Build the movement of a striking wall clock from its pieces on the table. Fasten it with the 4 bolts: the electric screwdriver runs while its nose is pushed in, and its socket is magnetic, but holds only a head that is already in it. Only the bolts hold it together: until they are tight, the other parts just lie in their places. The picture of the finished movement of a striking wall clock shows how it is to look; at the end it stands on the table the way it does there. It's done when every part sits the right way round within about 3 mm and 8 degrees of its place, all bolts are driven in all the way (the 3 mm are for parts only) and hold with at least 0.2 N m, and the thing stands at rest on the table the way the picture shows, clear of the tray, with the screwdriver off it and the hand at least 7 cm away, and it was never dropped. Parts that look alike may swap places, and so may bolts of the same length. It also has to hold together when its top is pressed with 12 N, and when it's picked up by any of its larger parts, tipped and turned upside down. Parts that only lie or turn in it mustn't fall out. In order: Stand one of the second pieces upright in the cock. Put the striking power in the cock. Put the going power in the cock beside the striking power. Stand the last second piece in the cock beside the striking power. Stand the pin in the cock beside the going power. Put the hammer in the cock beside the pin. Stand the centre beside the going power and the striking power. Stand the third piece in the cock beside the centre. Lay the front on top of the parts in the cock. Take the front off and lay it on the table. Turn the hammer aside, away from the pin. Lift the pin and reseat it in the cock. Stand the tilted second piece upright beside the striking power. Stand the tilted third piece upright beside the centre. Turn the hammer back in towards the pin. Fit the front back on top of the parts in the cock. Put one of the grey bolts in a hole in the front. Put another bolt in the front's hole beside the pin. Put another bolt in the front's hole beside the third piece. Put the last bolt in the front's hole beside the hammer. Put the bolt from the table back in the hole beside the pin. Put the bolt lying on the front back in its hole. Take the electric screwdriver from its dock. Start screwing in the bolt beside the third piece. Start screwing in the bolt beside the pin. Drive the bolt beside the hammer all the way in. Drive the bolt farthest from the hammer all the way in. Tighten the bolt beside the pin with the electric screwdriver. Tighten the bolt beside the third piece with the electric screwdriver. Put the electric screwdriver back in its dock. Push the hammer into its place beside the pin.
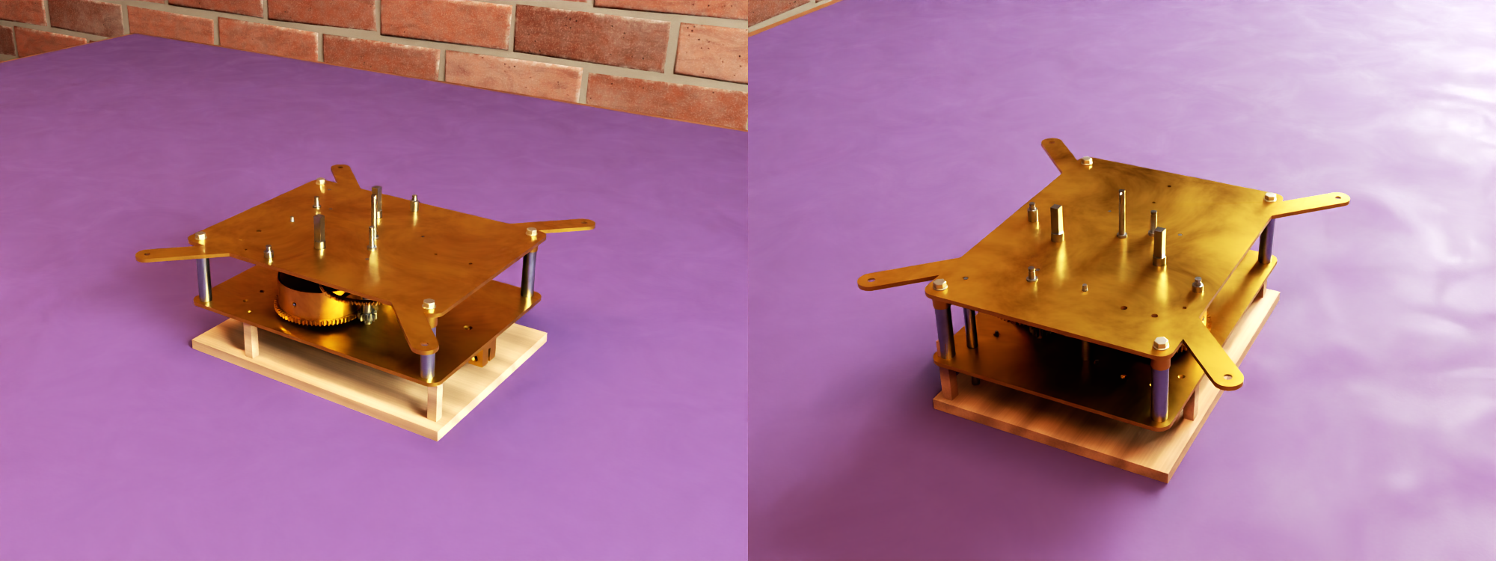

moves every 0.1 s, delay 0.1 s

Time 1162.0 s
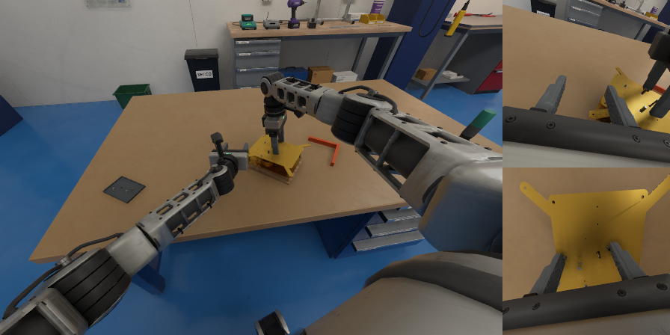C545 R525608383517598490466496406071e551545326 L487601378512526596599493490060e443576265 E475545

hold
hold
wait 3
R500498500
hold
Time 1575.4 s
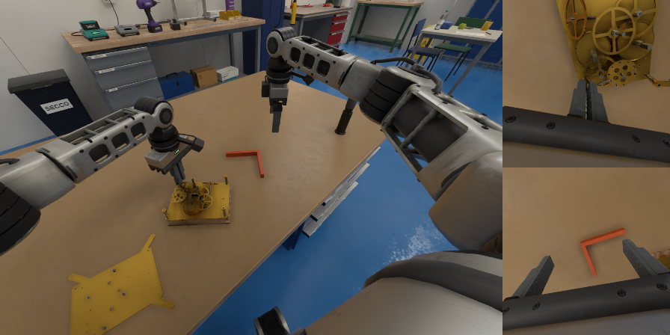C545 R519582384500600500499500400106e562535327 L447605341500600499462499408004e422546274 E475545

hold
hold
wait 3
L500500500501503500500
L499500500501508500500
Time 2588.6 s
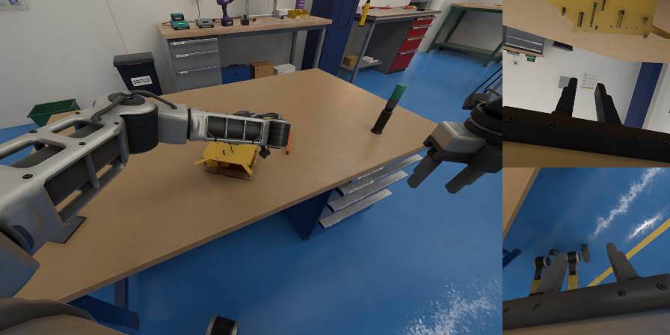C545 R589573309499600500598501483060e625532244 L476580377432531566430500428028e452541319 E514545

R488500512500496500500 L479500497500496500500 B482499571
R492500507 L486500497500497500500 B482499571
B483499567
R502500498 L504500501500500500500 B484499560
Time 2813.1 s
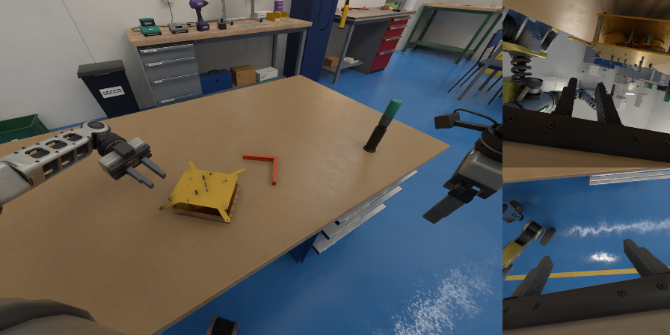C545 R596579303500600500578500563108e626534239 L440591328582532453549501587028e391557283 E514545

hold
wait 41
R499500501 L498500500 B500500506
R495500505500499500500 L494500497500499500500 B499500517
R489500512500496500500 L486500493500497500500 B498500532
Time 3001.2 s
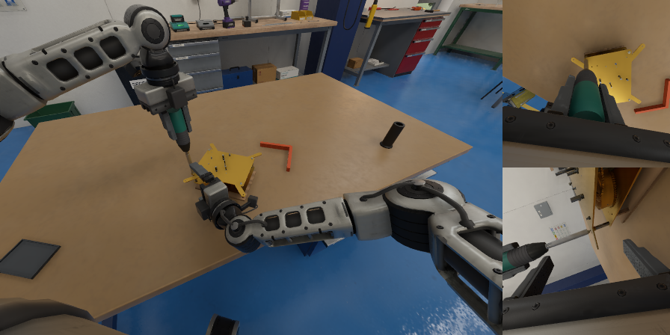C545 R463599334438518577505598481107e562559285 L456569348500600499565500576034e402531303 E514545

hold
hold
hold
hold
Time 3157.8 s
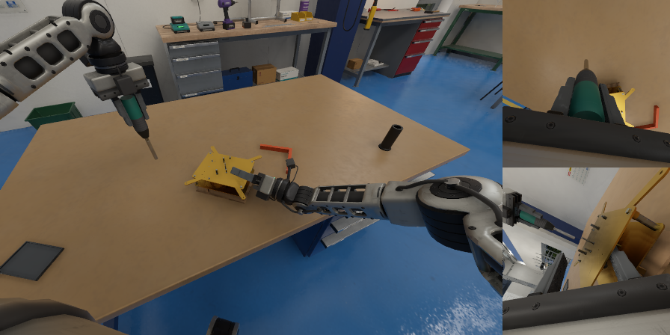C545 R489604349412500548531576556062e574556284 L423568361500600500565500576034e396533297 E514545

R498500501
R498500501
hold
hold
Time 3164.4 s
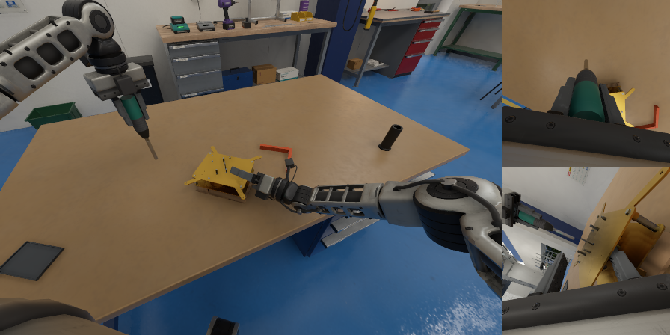C545 R488605350412500548531576556062e573557284 L423568361500600500565500576034e396533298 E514545

hold
R499499501
hold
R499499500500500501500
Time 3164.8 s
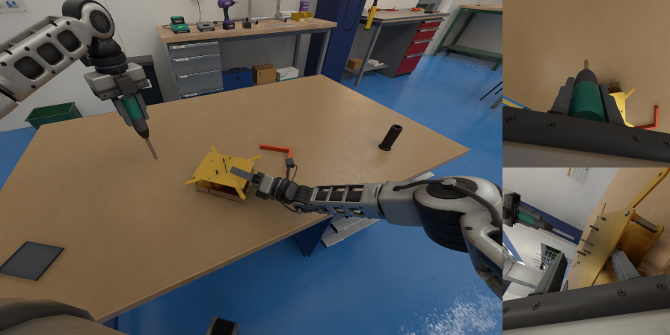C545 R488605350412500548531576556062e573557284 L423568361500600500565500576034e396533298 E514545

hold
hold
hold
hold
hold
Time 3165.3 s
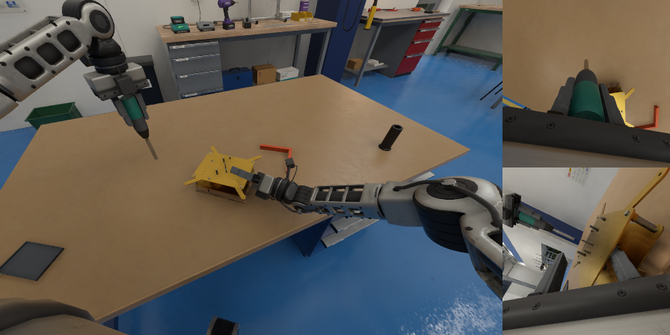C545 R488605350413500549531577556062e573557284 L423568361500600500565500576034e396533297 E514545

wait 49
R500500500
R501499500
R502499499
R503500499
R504500498
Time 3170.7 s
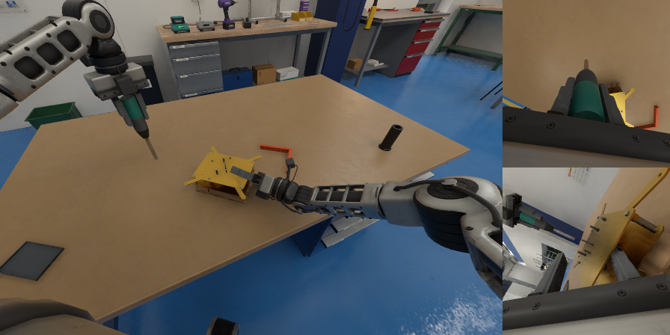C545 R489604350412500548531577556062e574557284 L423568361500600500565500576034e396533297 E514545

R506500497
R509500495
R512500493
R514500492
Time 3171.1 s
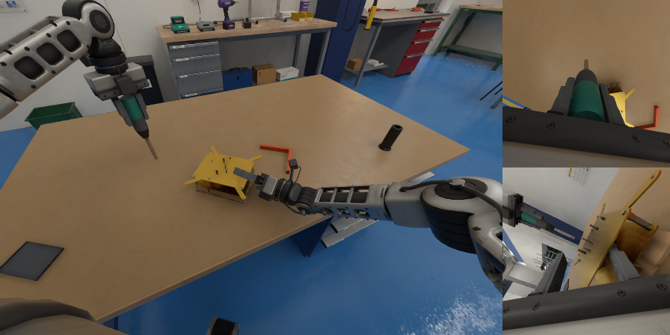C545 R491605349412500548531577556062e576556283 L423568361500600500565500576034e396533297 E514545

R515500491
R515499490
R516498491
R519494493505500497500
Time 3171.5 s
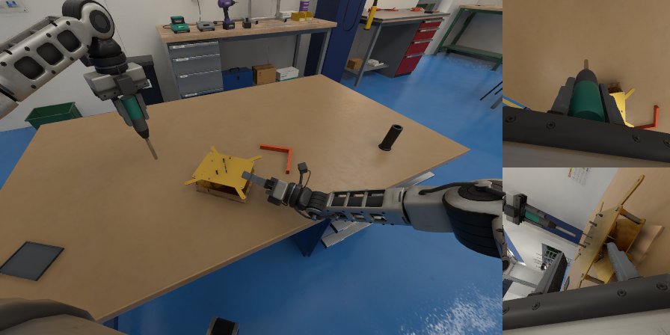C545 R498604345413500548531577556062e583555281 L423568361500600500565500576034e396533297 E514545

R522489496511501493518
R517486504514501491500
R508486513515501491523
R500488518515501491500
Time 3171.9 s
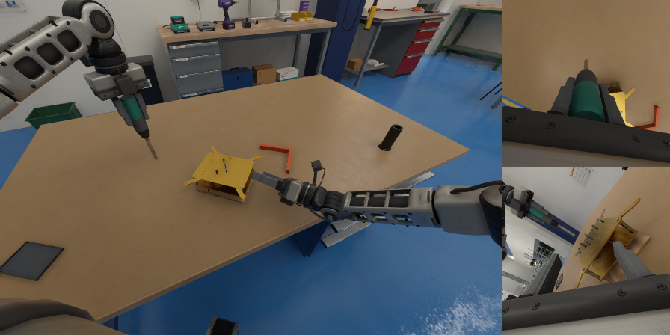C545 R506600344413501549538566565080e591551279 L423568361500600500565500576034e396533298 E514545

R496489519515501491509
R492491518515501491500e487496508
R489493517515501492509
R486496515515501492500
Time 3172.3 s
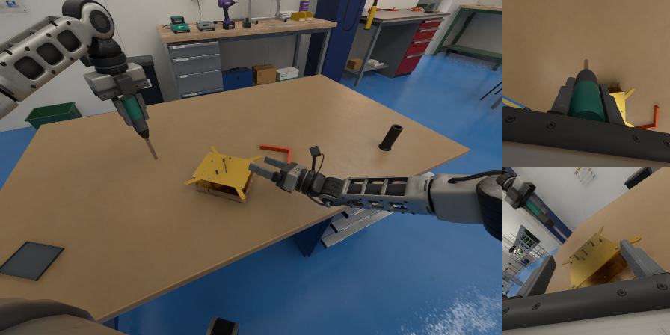C545 R505596352414501551546543578099e588549281 L423568361500600500565500576034e396533297 E514545

R484499513514501491500
R481501511514501491500
R480503509514501492500
R480504508512501493500
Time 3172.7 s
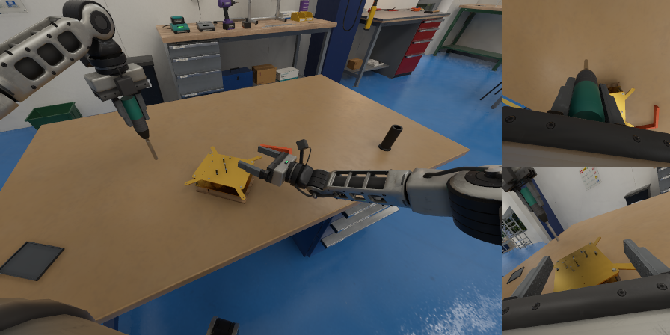C545 R497595358414501552551518584108e580551284 L423568361500600500565500576034e396534297 E514545

R481505507510501494500
R483504507507501496500
R485503507
R488502507
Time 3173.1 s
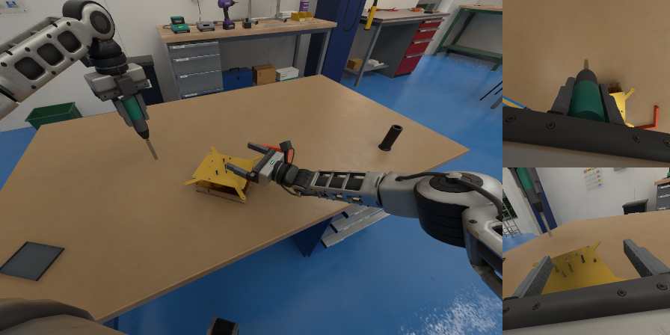C545 R489597361415500553553501585108e572555285 L423568361500600500565500576034e396534297 E514545

R490502507
R493502506
R495501505
R498500503
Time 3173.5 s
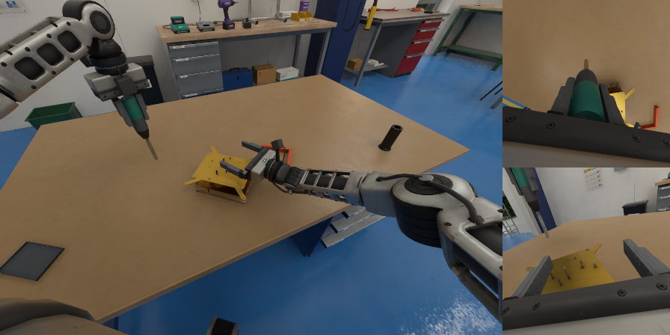C545 R485598364415500553553500585108e565557286 L423568361500600500565500576034e396534297 E514545

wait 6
R500500500
hold
hold
hold
hold
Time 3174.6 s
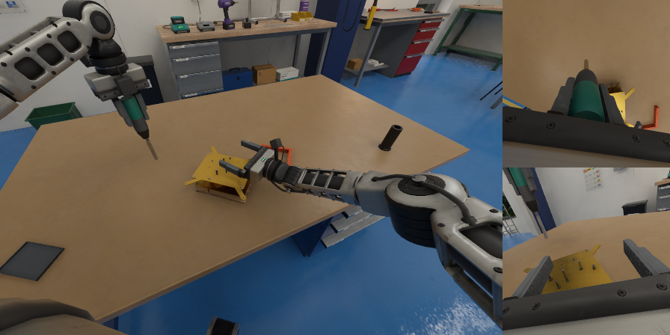C545 R484598365415500553553500585108e563557286 L423568361500600500565500576034e396534297 E514545

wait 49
R502500499
R508500495
R515498490
R522495486
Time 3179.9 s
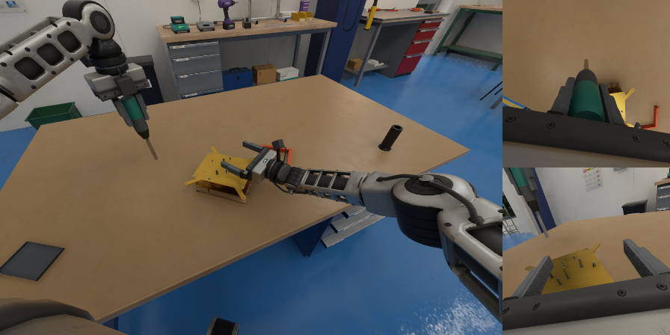C545 R486598363415500553553500585108e565557286 L423568361500600500565500576034e396534297 E514545

R526492483
R530488482
R531483481498500500500e541481490
R531478480495502500500
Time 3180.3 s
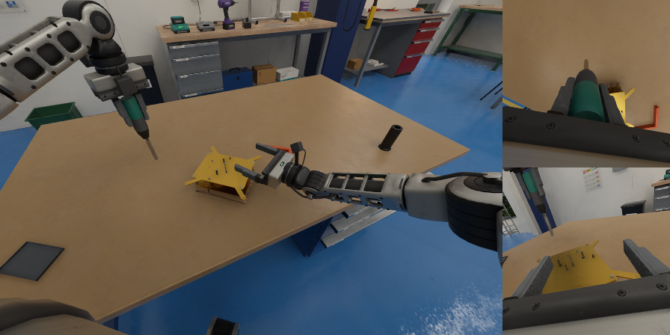C545 R498594356416501554554501584108e581553283 L423568361500600500565500576034e396534297 E514545

R530474479494503500480
R530471481492504500500
R530470483491504500475
R530469484490504500500e533472476
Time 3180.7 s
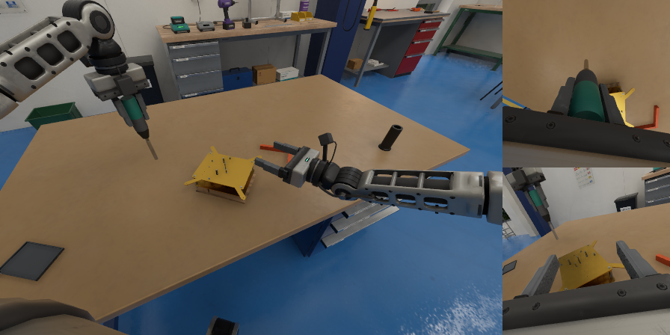C545 R512582348419507558558510581074e600544275 L423568361500600500565500576034e396534297 E514545

R532471484489505500482
R536475483488506500500
R539479482488506501500
R539486481488506501500
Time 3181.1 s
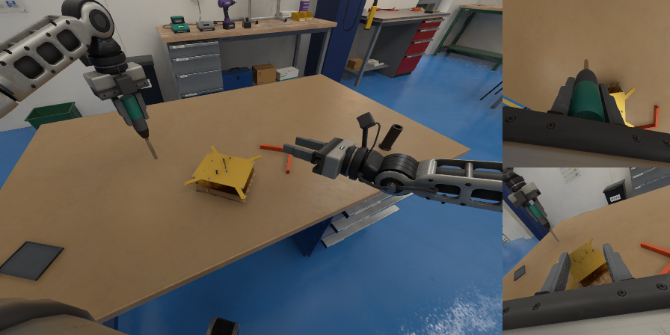C545 R527570340424517562565523573050e615532262 L423568361500600500565500576034e396533297 E514545

R538493481488506500500
R536499483488506500500
R533503486489505500500
R528506488490504500500
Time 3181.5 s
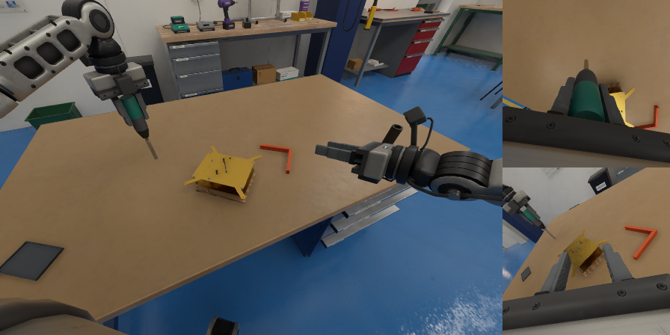C545 R543567332429528565571535562050e623521248 L423568361500600500565500576034e396533298 E514545

R521506491492504500500e503486488
R511504496
hold
L500500500
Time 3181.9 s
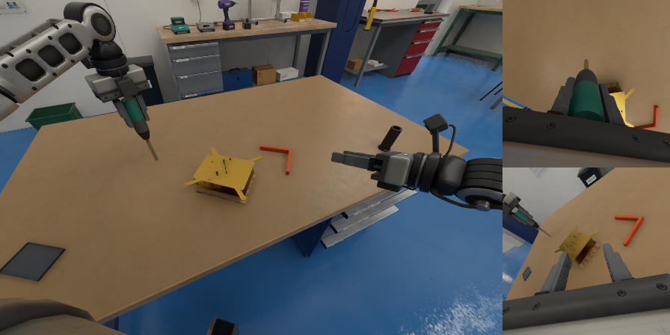C545 R550570329432533566573540555050e624515243 L423569361500600500565500576034e396534297 E514545

hold
hold
R501500500
hold
hold
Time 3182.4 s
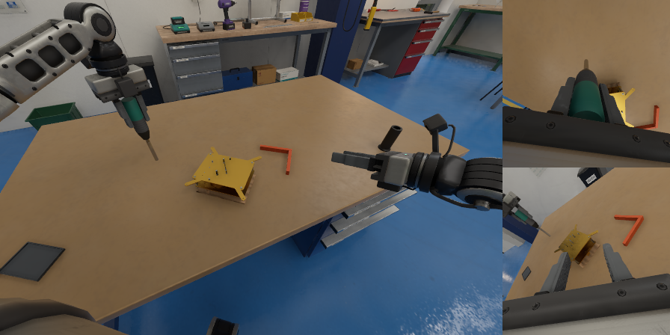C545 R550570329432534565573540555050e624515243 L423569361500600500565500576034e396534297 E514545

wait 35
R500499500
L500498500
Re498500498 Le501505502
hold
R500500500e498502498 L500500499e502508502
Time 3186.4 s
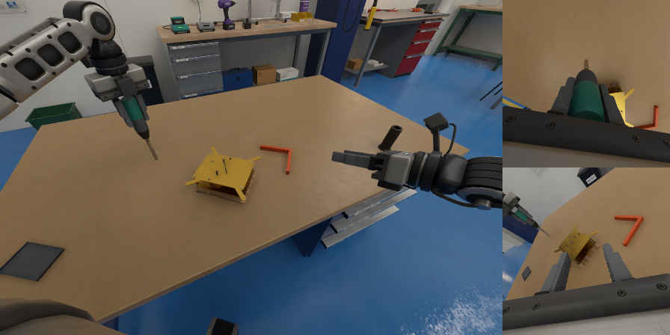C545 R550569329432534565573540555050e623514243 L423567361500600500565500576034e396533298 E514545

hold
R500501499499500500500 L500499500
hold
hold
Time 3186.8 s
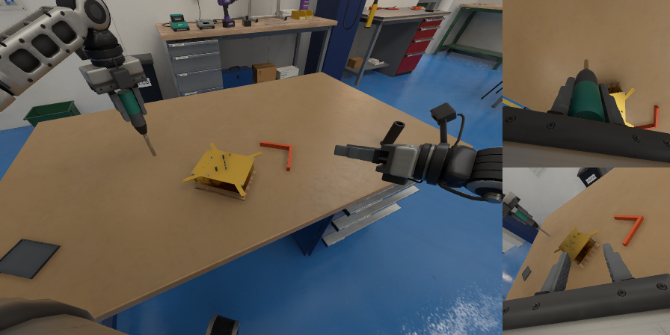C545 R550566329432534565573540555050e623511242 L423564361500600500565500576034e397532298 E514545

R500500500
hold
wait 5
L500491500
L500481499
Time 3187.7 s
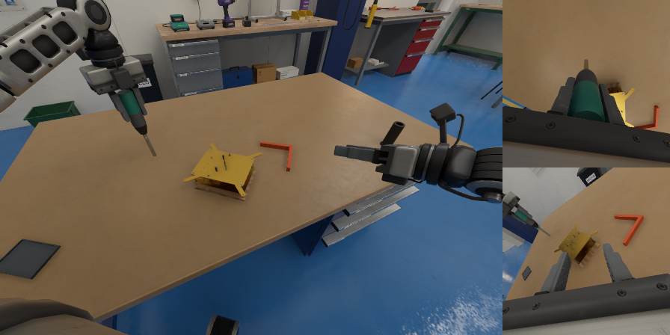C545 R550566329432534565573540555050e623510242 L423564361500600500565500576034e397532298 E514545

R500500500 L501476500e503487503
L501477501e503483502
L500485501
L500494500
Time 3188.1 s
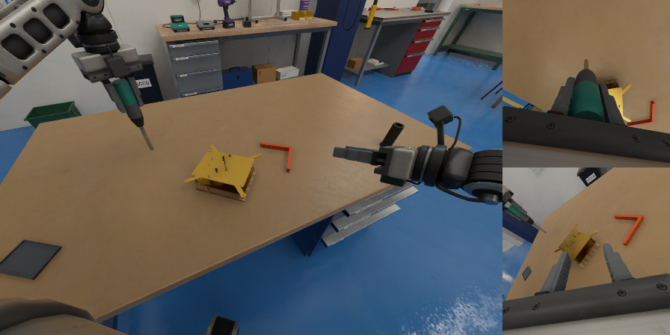C545 R550567329432534565573540555050e623511243 L423558361500600500565500576034e398528299 E514545

hold
hold
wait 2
R501500499 L502499501 B498500495
R506500497500501500500 L508499504500502500500 B494500481
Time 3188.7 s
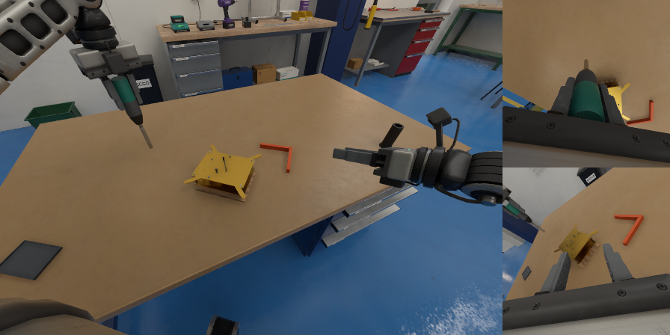C545 R550568329432534565573540555050e623512243 L423556361500600500565500576034e398528299 E514545

R516500492500504500500 L520498509500504500500 B489500463
R524499487501506500500 L532498513500506500500 B485501449
R525500486501506500500 L535498513500506500500 B482501440
R518500489500505500500 L526498510501505500500 B481501437
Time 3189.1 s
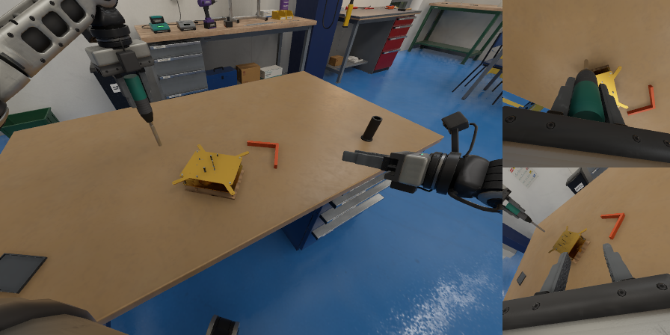C545 R556568326436534569576540551050e626514236 L431557365501600499569500572034e404528304 E514545

R510499493 L514498505501503500500 B482501441
R501499499 L501499500 B485501452
R490500506500498500500 L486500496500498500500 B489500467
R481501511500495500500 L473500491500495500500 B495500484
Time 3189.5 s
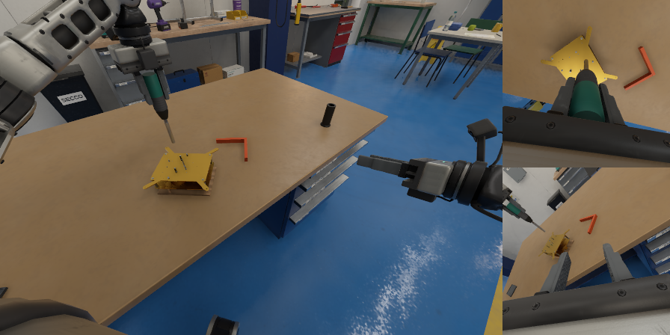C545 R561568323439534572578540548050e627515230 L438556368500600500573500569034e409528308 E514545

R477501513500494500500 L468499487500494500500 B503500492
R481500510500496500500e493494522 L476500489500495500500 B512500487
R495500503 L495500498499498500500 B520500475
R511501497500502500500 L513499506499502500500 B528499462
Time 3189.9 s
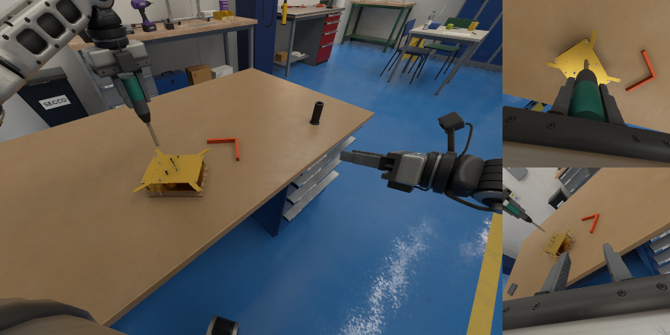C545 R553568328434534567575540553050e625514239 L427557363500600500567499574034e401529302 E514545

R517501493500504500500 L523499511500505500500 B536498452
R517501491500505500500 L525499512500505501500 B542498443
R515500492500504500500 L522499510500504501500 B548497436
R513500492500503500500 L519499508500504500500 B552497430
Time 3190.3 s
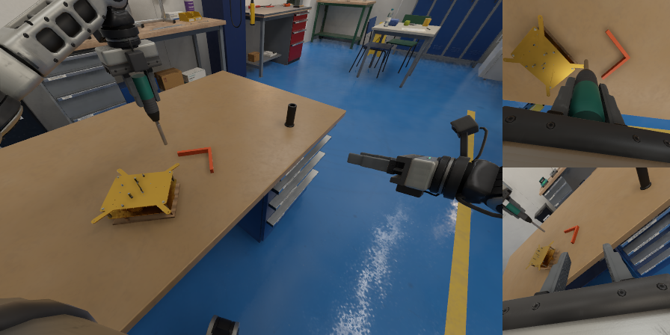C545 R558568325438534570577540549050e627515233 L434557367500600499571500571034e407528306 E514545

R510500493500503500500 L516499507501503500500 B555496426
R508500495499503500500 L512499505501502500500 B557496423
R506500496 L509498503500502500500 B557496423
B556496425
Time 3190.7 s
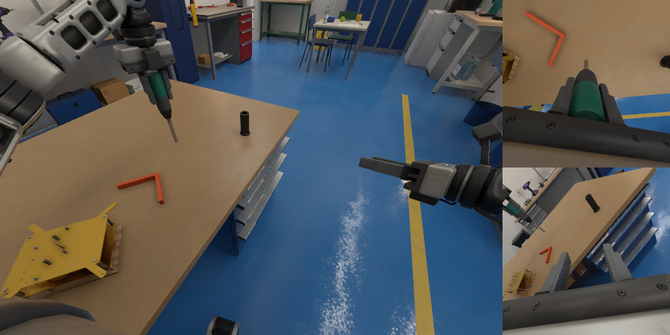C545 R563568322441534573580540545050e628516227 L440557370500600500574500567034e412528309 E514545

R500500500 L500498499 B554496428
R498500501 L496498497501499500500 B550497433
R495500503501499500500 L492499496501498500500 B544497440
R491499504501497500500 L487499494500497500500 B538498448
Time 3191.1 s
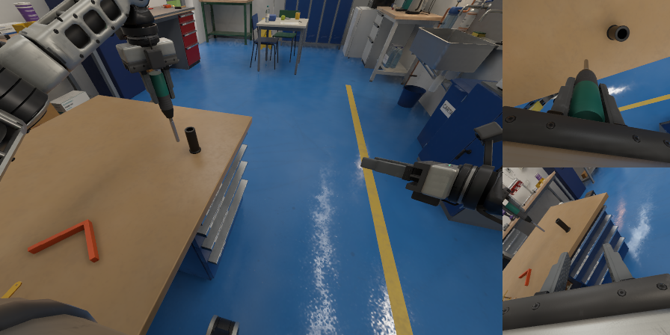C545 R563568322441535573580540545050e628517226 L441557370500600499574500567034e412528309 E514545

R489499506500496500500 L484498492500497499500 B531499458
R487499508500496500500e495492519 L480498490500496499500e482499489 B524500468
R484499508500496500500 L477498488500495500500 B515500480
R483499508500496500500 L476498488500495500500 B506500491
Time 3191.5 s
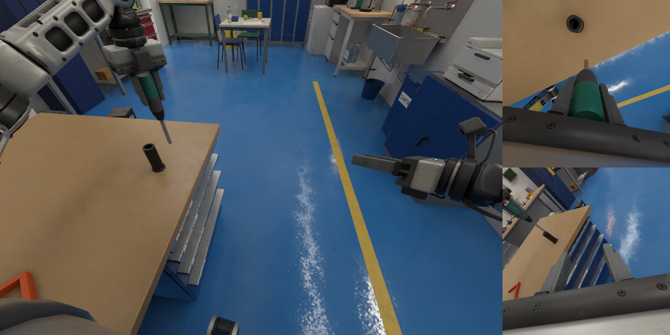C545 R558568325437534570577540549050e627515232 L434557367500600499571500570034e407528305 E514545

R483499508500495500500 L476498487500495500500
R485499506500496500500 L480499489500496500500
R491500505500498500500 L487499493
R496501502e497498505 L495499497
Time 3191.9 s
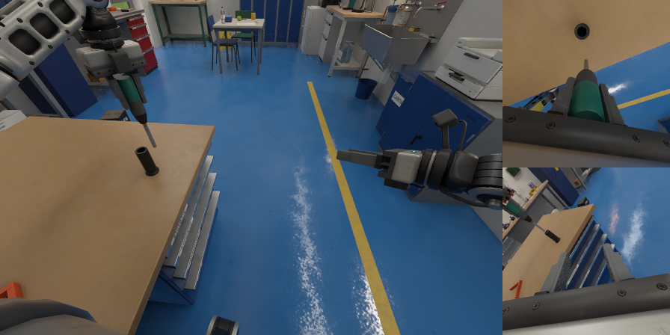C545 R551568329433534566574540554050e624513241 L425557362500600500566500575034e400529301 E514545

R498500500
hold
L500498500
R501500500
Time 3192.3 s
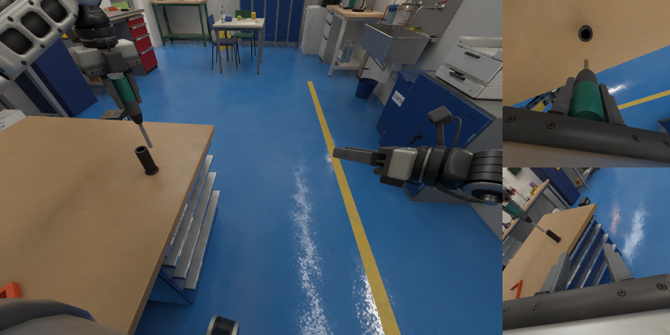C545 R550567329432534565573540555050e623512242 L423556361500600499566500575034e399528300 E514545

hold
R500500500
hold
L500499500500499500500
L496500501500493500500
L492501502500487500500e497495497
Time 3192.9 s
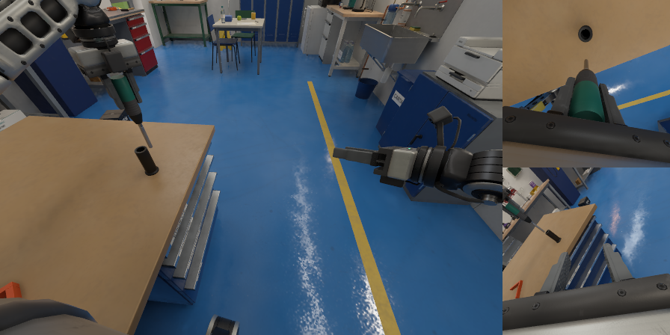C545 R550567329432534565573540555050e623512242 L423556361500600499565500576034e399528300 E514545

L489502502500483500500
L489501502500482500500
L488502502500482500500
L488501502500482500500
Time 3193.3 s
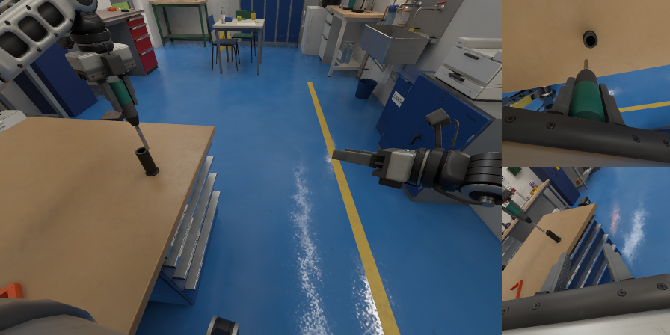C545 R550568329432534565573540555050e623513243 L419558362500600499546500589034e397528299 E514545

L488501502501482500500
L488502502501482501500
L488502502500482501500
L489501502500482500500
